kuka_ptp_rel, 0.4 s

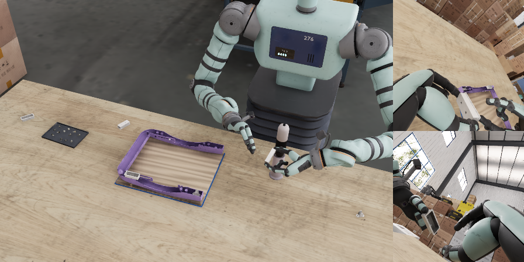R joints 14 22 -26 119 27 -20 22, 480 -31 192, 56 65 -51, 54 18 82, 18, tips 12 18 104, 13 61 106, 5 37 62. L joints 37 38 -28 99 105 -57 79, 497 36 193, -31 -94 -13, -87 22 45, 28, tips 13 -10 105, 13 -65 105, 5 -37 55. Torso joints 239. Base. Camera 1505 195 1132, -71 -28 -64, -38 93 1

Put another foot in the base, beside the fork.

R: GRIP(18.0)
L: PTP_REL {A1 -1.08, A2 -6.02, A3 -0.88, A4 -6.03, A5 -0.37, A6 4.03, A7 -2.45}
L: GRIP(13.2)
